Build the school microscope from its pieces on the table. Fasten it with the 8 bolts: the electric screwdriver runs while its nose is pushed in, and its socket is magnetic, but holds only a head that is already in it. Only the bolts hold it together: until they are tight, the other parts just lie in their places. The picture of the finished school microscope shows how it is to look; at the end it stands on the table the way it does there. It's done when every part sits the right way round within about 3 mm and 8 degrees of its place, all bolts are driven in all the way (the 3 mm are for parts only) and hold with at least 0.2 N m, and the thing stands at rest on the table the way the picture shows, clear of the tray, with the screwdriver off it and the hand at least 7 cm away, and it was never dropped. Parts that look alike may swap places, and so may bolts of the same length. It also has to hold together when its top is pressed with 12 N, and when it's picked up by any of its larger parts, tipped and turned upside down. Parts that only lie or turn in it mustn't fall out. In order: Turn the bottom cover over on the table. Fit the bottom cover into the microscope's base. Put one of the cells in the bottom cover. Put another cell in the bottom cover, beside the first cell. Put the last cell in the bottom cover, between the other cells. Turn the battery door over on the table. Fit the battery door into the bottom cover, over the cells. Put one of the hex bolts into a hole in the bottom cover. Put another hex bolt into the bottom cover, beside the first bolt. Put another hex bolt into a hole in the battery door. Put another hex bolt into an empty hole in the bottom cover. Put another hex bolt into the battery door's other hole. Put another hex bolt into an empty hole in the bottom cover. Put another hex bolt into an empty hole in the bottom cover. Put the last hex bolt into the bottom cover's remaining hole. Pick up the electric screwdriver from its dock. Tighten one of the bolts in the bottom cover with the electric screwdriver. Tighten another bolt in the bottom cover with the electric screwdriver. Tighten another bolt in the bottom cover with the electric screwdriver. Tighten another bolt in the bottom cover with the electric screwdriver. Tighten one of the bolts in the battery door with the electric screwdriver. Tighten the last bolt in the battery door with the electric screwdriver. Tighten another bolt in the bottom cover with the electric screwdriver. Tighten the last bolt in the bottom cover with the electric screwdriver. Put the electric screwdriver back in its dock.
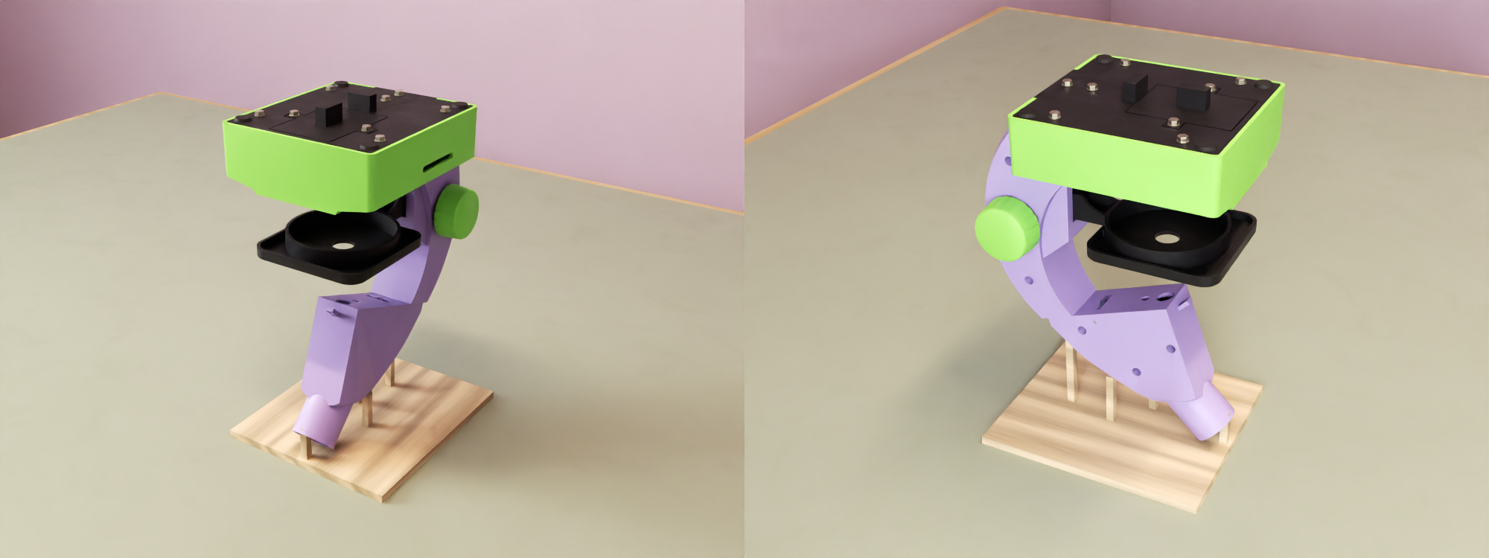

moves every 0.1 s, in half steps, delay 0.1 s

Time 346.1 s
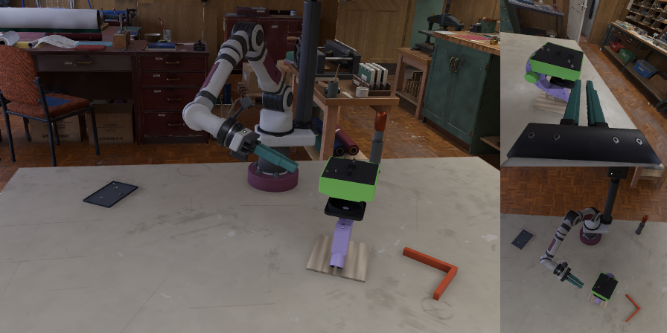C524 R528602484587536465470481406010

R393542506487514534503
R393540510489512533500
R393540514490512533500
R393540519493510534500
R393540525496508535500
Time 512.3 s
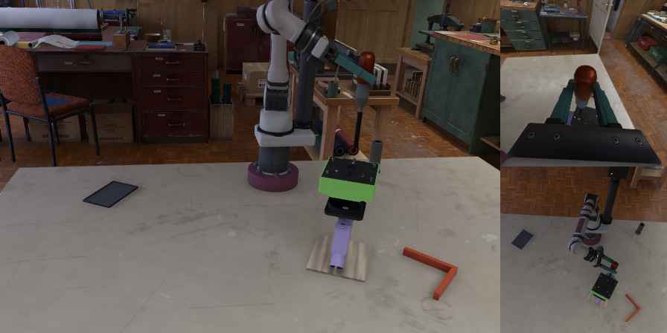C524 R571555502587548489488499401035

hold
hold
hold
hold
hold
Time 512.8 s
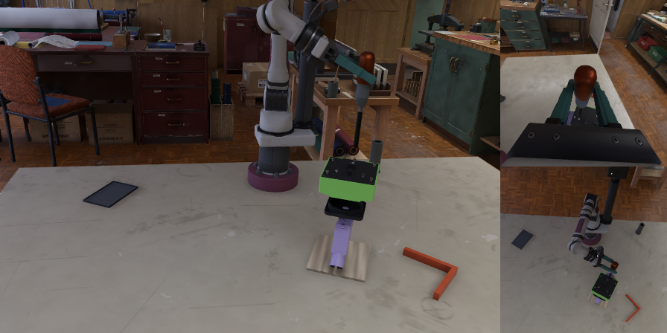C524 R571555502587548489488499401035

hold
hold
hold
hold
hold
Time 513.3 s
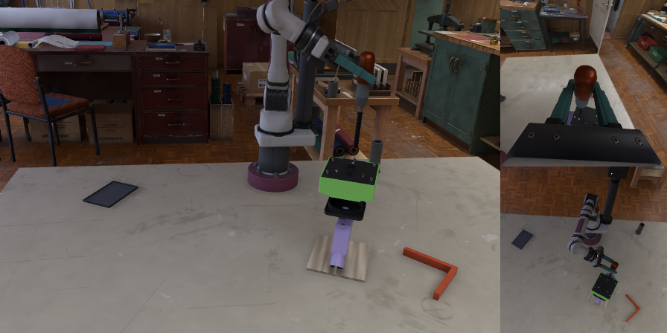C524 R571555502587548489488499401035

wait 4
R501502502
R505508507
R509514511
R513520514
R513522514
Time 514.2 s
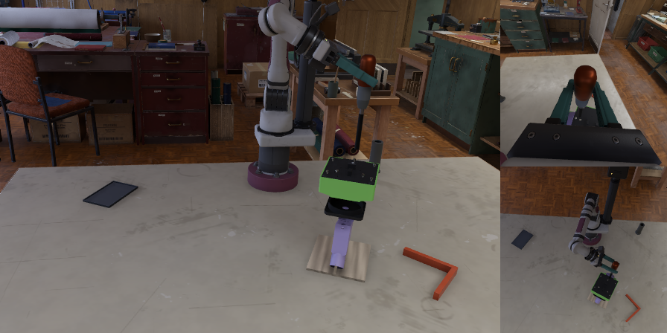C524 R572557503587547488488499401035

R512518512
R508510508
hold
hold
hold
hold
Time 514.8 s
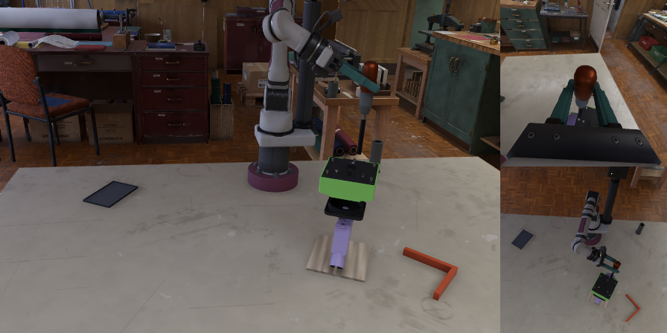C524 R574560505587548489488499401035

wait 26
R496502502
R495506502
R493508503
R492508501
R492508501
R494510501
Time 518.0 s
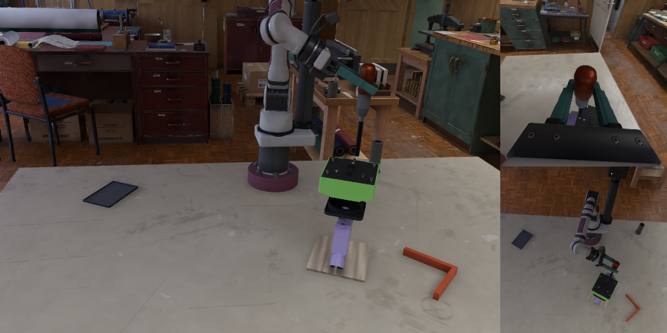C524 R573562506587547489488499401035

R496510502
R498510501
R500508500
R500510500
R500508500
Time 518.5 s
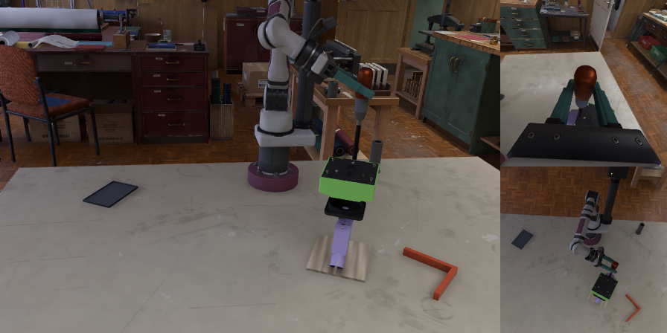C524 R572564506587547489488499401035

R500508500
hold
hold
R499506498
hold
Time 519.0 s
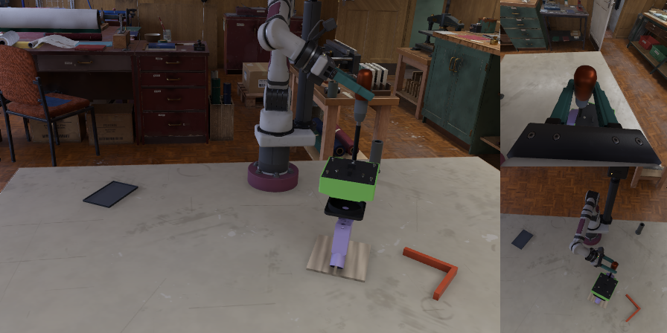C524 R572565506587547489488499401035

hold
R502506499
hold
hold
R500506500
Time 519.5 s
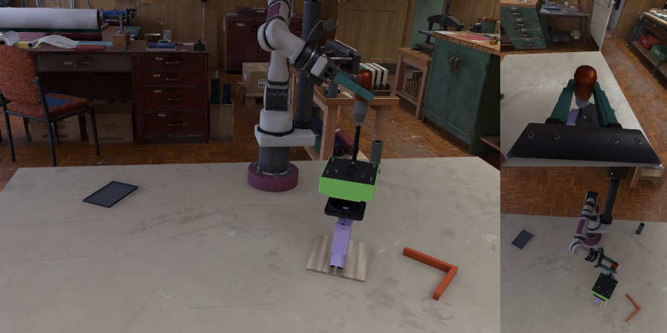C524 R572565506587547489488499401035

hold
hold
R502506499
R502508499
hold
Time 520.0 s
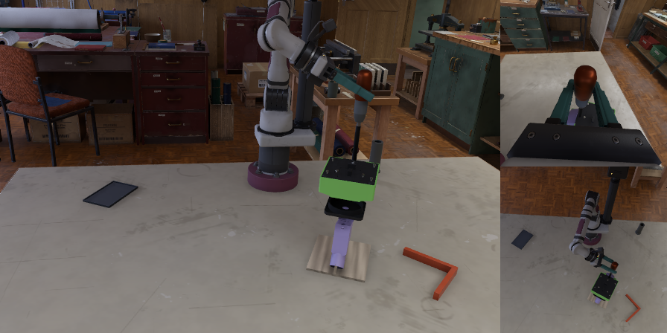C524 R572565506587547489488499401035

hold
hold
hold
hold
hold
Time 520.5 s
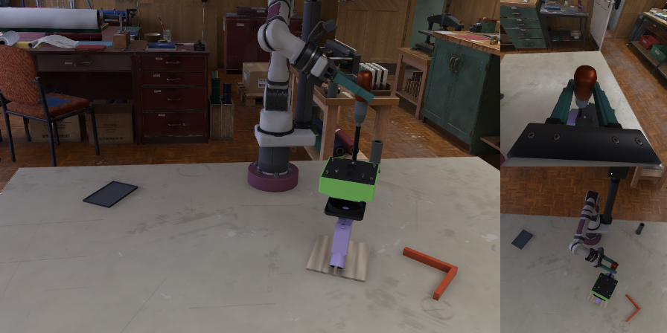C524 R572565506587547489488499401035

hold
hold
hold
R500506500
hold
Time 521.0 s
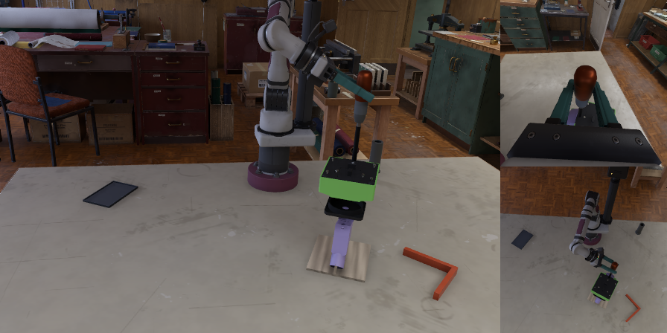C524 R572565506587547489488499401035

hold
R502506499
R502508499
hold
hold
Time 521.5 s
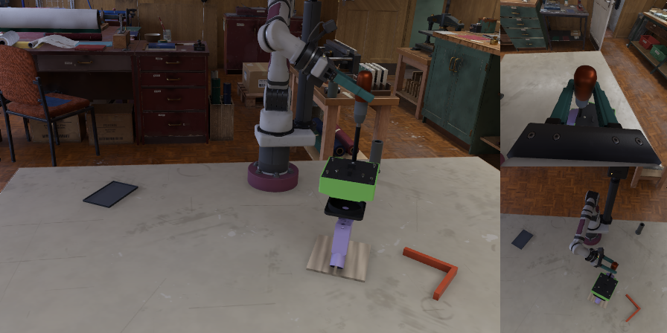C524 R572566506587548489488499401035

hold
hold
hold
R500506500
hold
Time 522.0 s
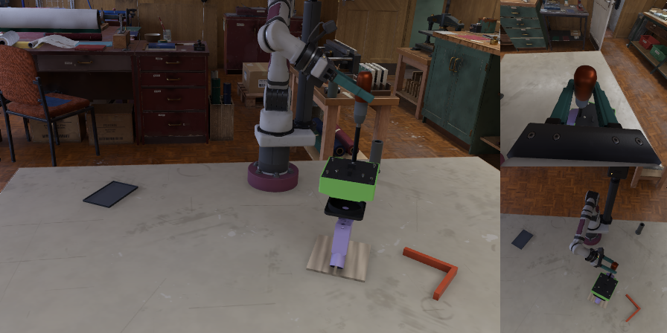C524 R572566506587547489488499401035

hold
hold
hold
hold
hold
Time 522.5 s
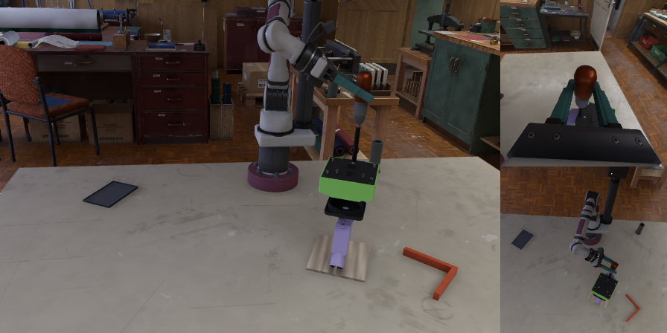C524 R572566506587547489488499401035

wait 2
R502496499
R502454499
R501420502
R502434504
R501472502
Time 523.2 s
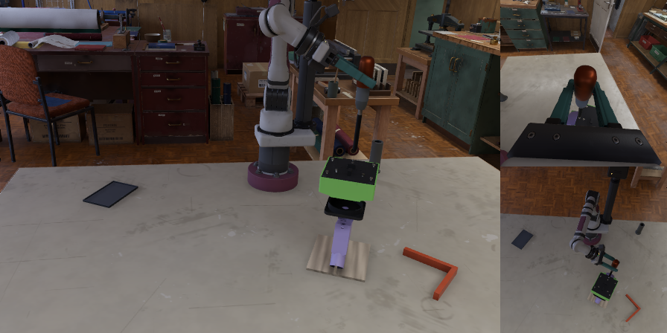C524 R572556506587548489488499401035

hold
hold
hold
hold
hold
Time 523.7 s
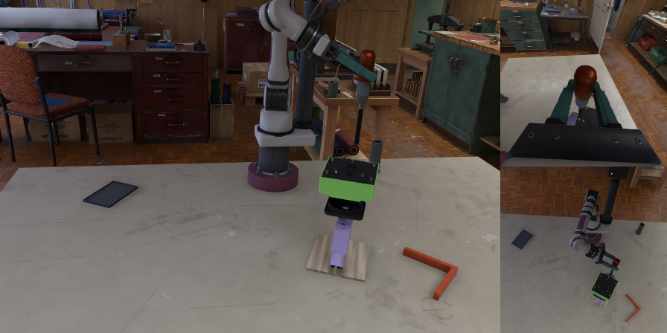C524 R572554506587547489488499401035

hold
hold
hold
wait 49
R502500499
R508504494
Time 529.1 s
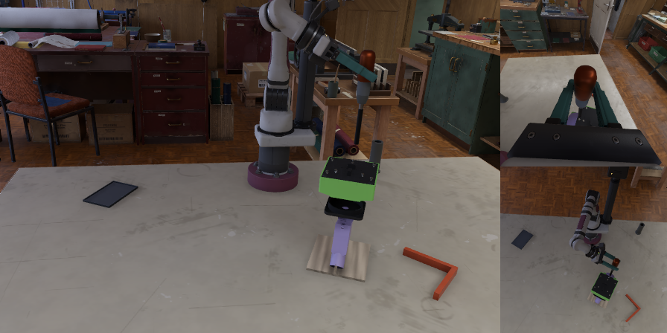C524 R572554506587548489488499401035

R516508486
R527512477
R537516470
R541518469
R540518471
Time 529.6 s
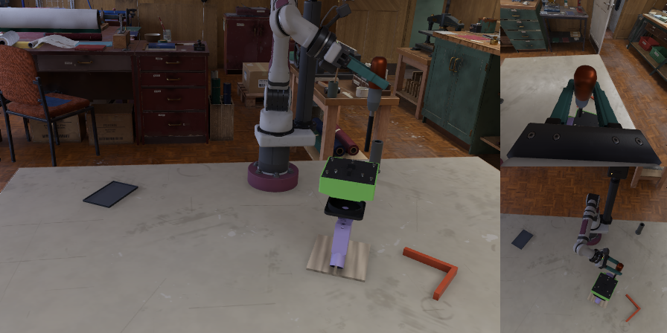C524 R579558501587548489488499401035

R530512478
R518506486
R508502492
hold
hold
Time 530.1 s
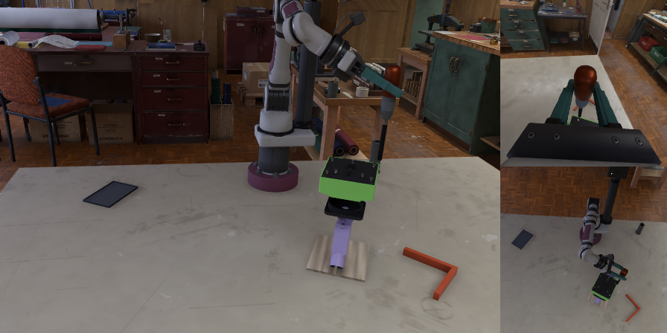C524 R584560497587548489488499401035

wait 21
R500500500
R496504502
R493506503
R491506504
R493508503
R493508503
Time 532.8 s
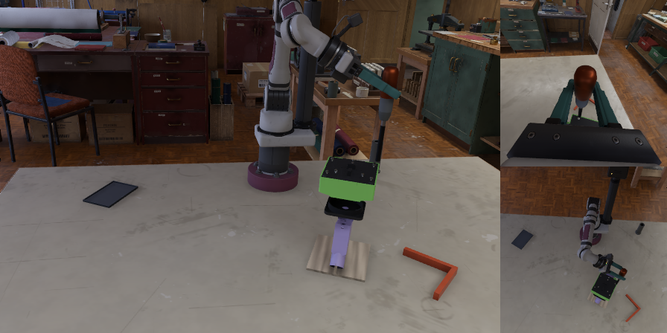C524 R583561498587547489488499401035

R495508502
R496508502
R500510500
R500510500
R500510500
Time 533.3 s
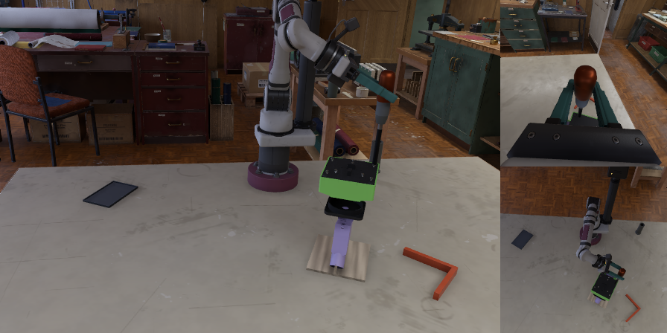C524 R582564498587548489488499401035

R500510500
hold
R499508498
hold
hold
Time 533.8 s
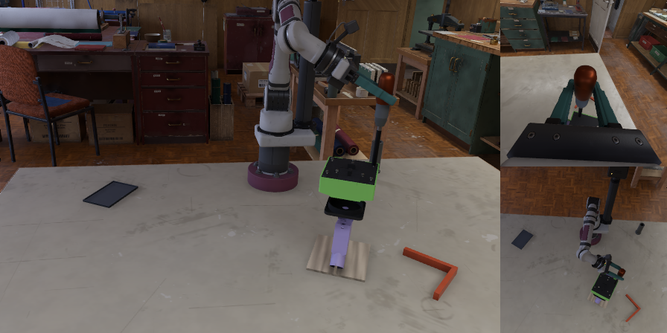C524 R582565498587548489488499401035

hold
hold
hold
R502506499
hold
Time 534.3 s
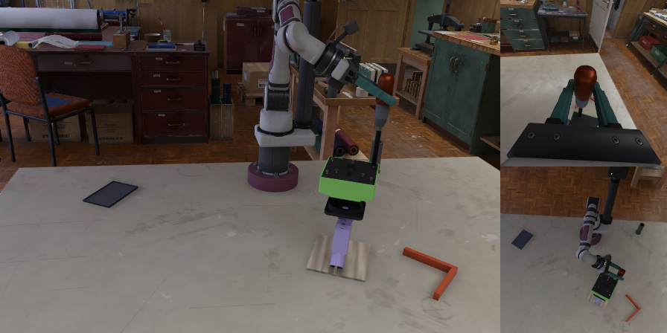C524 R582565498587547489488499401035

hold
R501506497
hold
hold
hold
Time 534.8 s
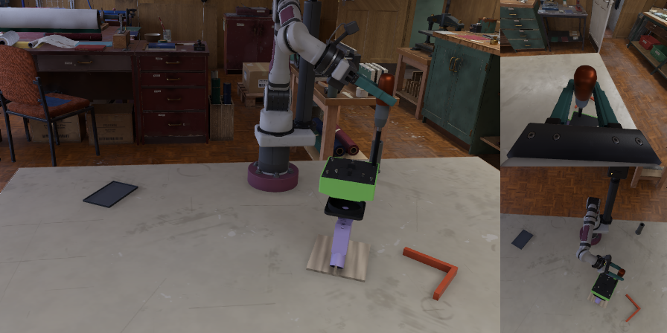C524 R582565498587548489488499401035

R500506500
hold
hold
R501506497
hold
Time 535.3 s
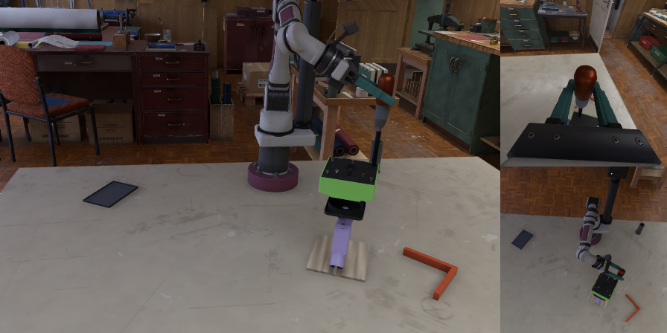C524 R582565498587547489488499401035

hold
R502508499
hold
hold
hold
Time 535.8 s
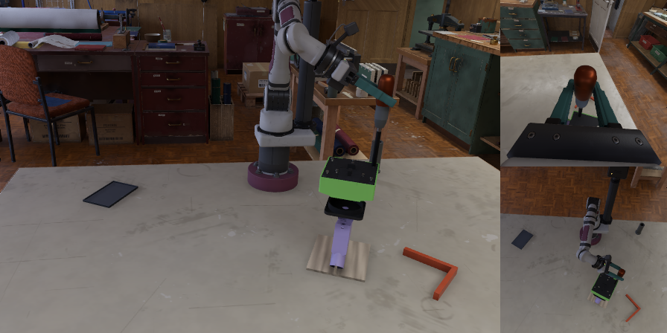C524 R582566498587548489488499401035

hold
hold
hold
hold
hold
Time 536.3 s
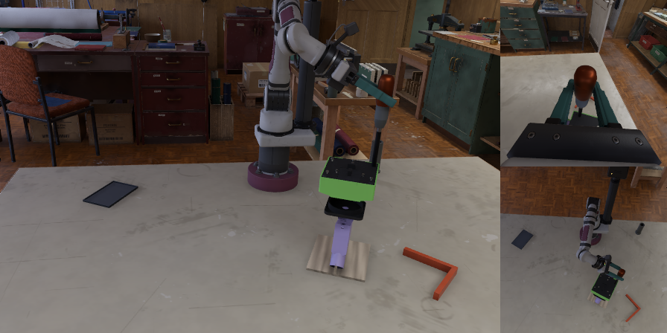C524 R582566498587548489488499401035

R501506497
hold
hold
hold
R500506500
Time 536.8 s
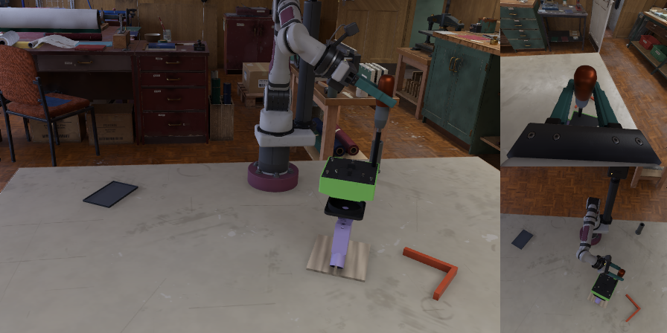C524 R582566498587548489488499401035

hold
hold
R501506497
hold
hold
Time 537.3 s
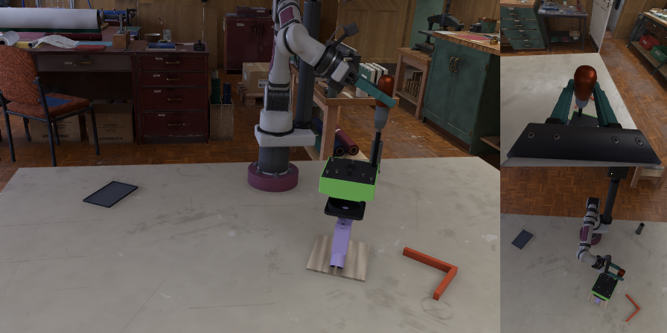C524 R582566498587548489488499401035

hold
hold
hold
R502488499
R502444499
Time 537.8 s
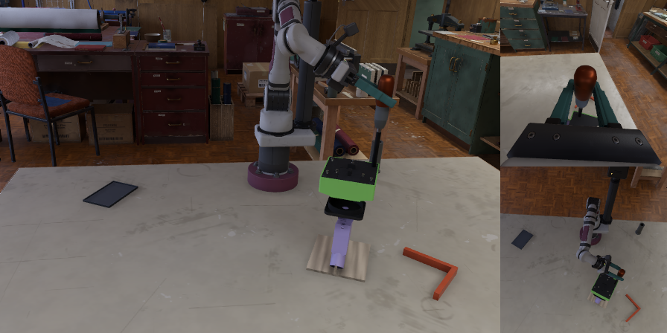C524 R582566498587548489488499401035

R502420499
R500442500
hold
hold
R500498500
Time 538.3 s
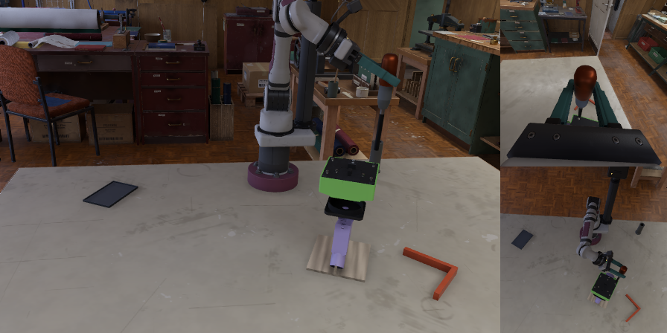C524 R582555498587548489488499401035

hold
hold
hold
hold
hold
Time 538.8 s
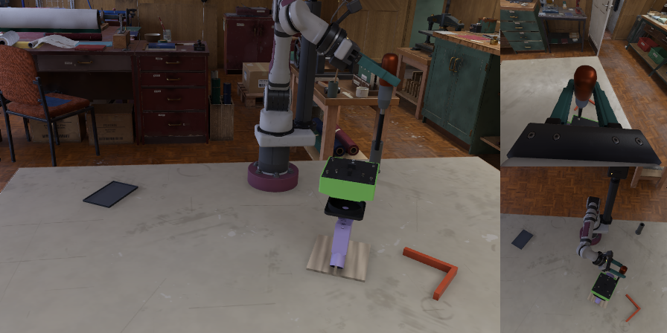C524 R582554498587547489488499401035

hold
hold
hold
hold
hold
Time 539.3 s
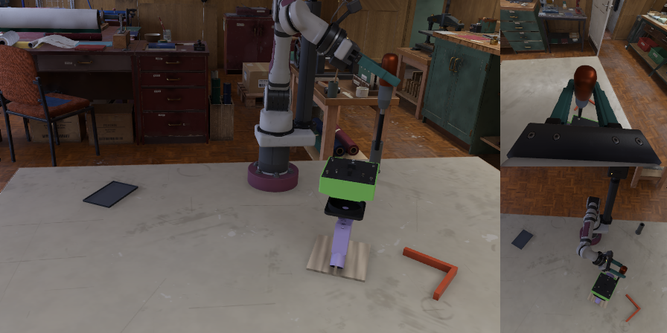C524 R582554498587548489488499401035

hold
hold
hold
hold
hold
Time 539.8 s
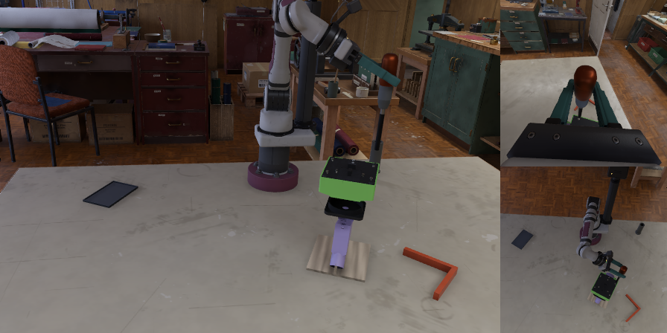C524 R582554498587548489488499401035

hold
hold
R499500498
R497502488
R494506476
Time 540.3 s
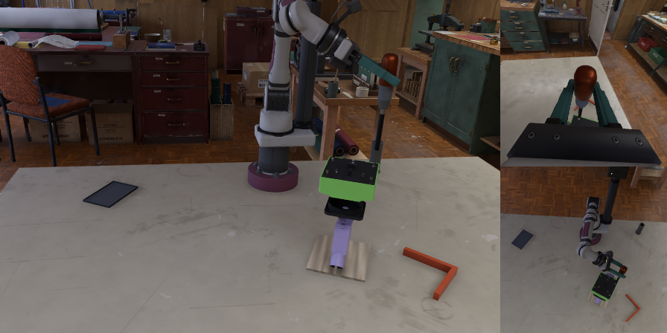C524 R582554498587548489488499401035

R490512457
R487518440
R484518435
R485518437
R489514450
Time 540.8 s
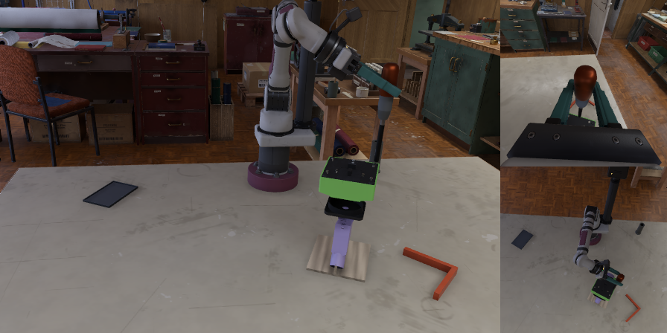C524 R579558487587548490489499401035

R492508466
R495502483
hold
hold
hold
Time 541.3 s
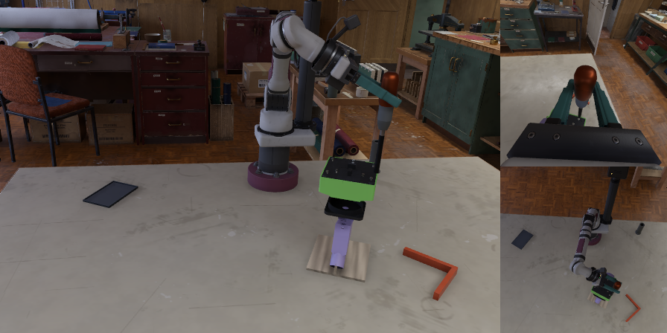C524 R578560479587547489488499401035

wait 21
R498502501
R495506502
R493508503
R493508503
R493508505
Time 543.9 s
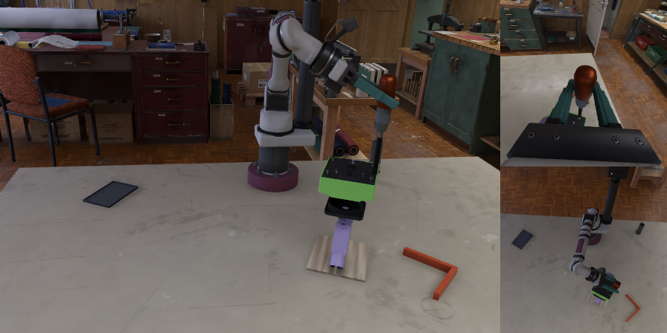C524 R577562479587547489488499401035

R495508504
R496508502
R498510501
R500510500
R500512500
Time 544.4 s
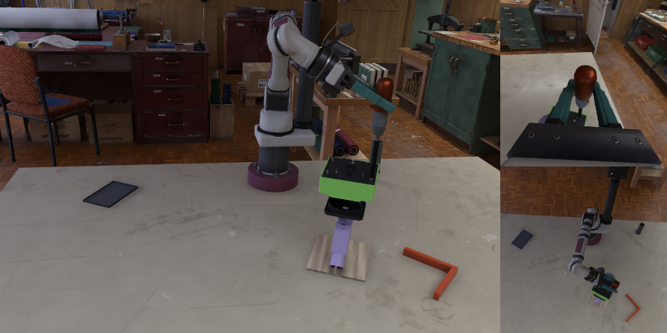C524 R576564480587547488488498401035

R500512500
R500512500
hold
hold
hold
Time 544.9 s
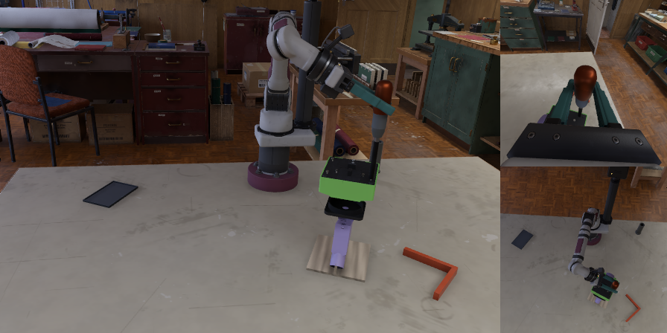C524 R576565480587547488488498401035

hold
hold
hold
R502508499
hold
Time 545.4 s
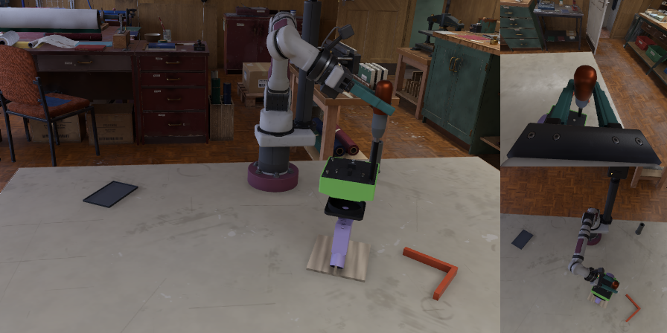C524 R576565480587547488488498401035

hold
hold
hold
hold
hold
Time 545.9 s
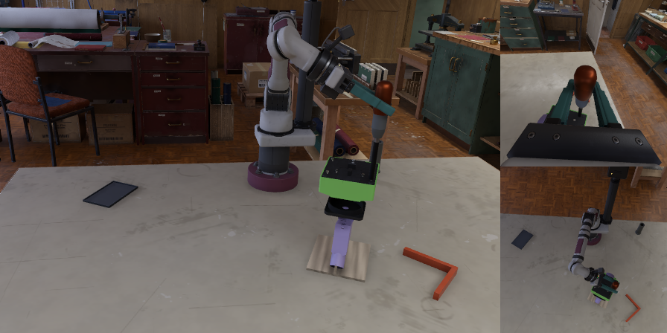C524 R576565480587547488488498401035

R503508501
hold
hold
R500506500
hold
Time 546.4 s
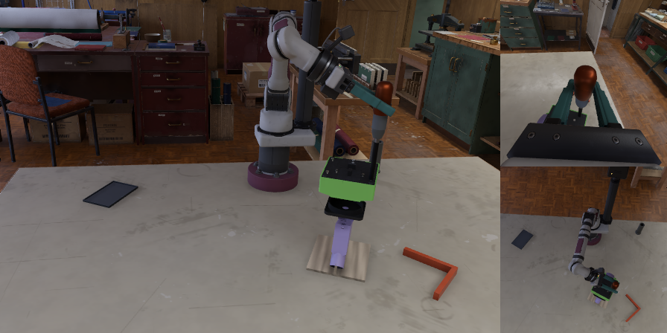C524 R576565480587548488488498401035

hold
hold
hold
R502508499
hold
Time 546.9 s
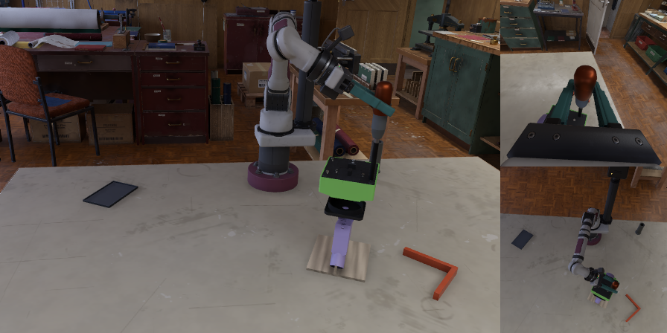C524 R576565480587547488488498401035

hold
hold
hold
hold
hold
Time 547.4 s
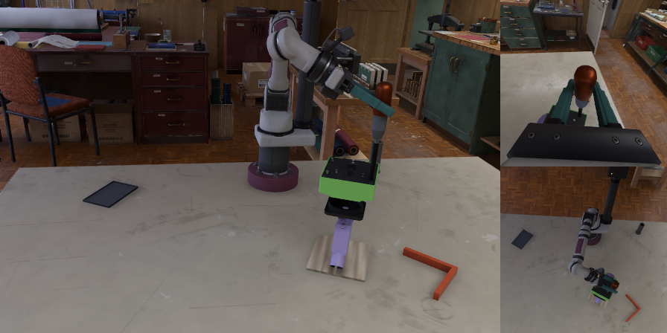C524 R576566480587547488488498401035

R500508500
hold
hold
R503508501
hold
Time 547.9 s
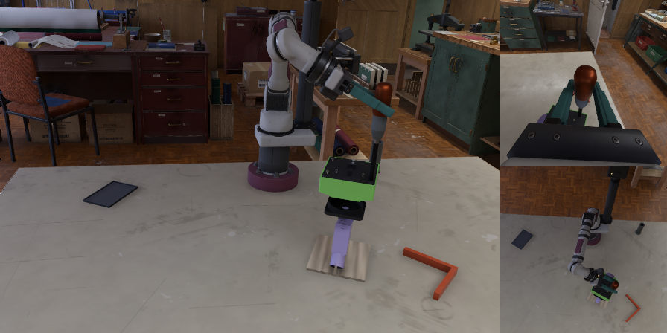C524 R576566480587547488488498401035

hold
hold
hold
hold
hold
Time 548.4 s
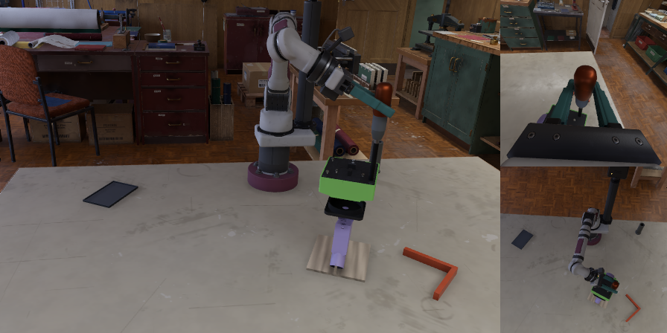C524 R576566480587547488488498401035

hold
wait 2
R502496499
R503454501
R503420501
R503432501
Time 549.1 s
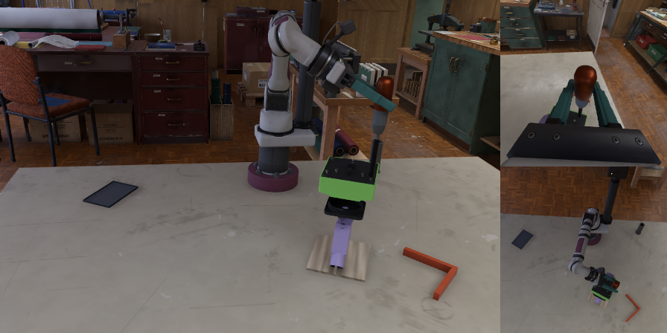C524 R576560480587548489488499401035

R502472499
hold
hold
hold
hold
